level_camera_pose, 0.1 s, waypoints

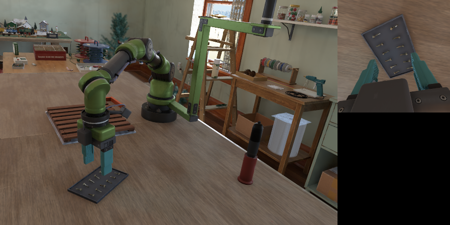R -150 408 633, 3 100 3, -79 1 61, 64. Camera 476, 4 36 93, 99 -11 0
R462602408503600503421501561064

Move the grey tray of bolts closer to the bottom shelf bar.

R463610408500600500410500543064
